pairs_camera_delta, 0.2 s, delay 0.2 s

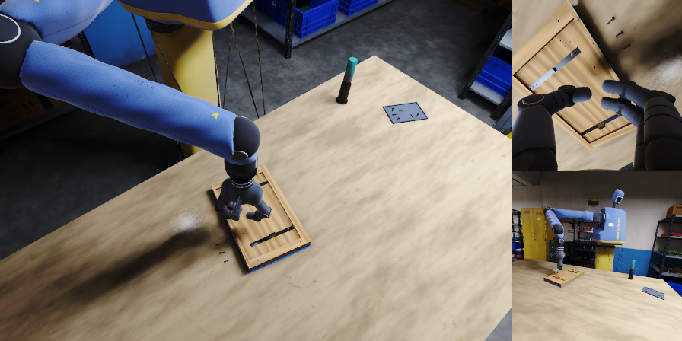R -36 133 997, -1 60 80, -97 -20 14, 14, tips 0 -19 159, 15 18 160, -15 18 160. Base. Camera 954, 1 -60 -80

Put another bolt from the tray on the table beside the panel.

position x=+75 y=-52 z=+31 rotation rx=+0.0 ry=+1.6 rz=+2.4 grip=+8 thumb thumb_x=+0 thumb_y=-4 thumb_z=+0 index index_x=+0 index_y=+5 index_z=+0 middle middle_x=+0 middle_y=+4 middle_z=+0 | base forward=+0 left=+0 turn_left=+0.0
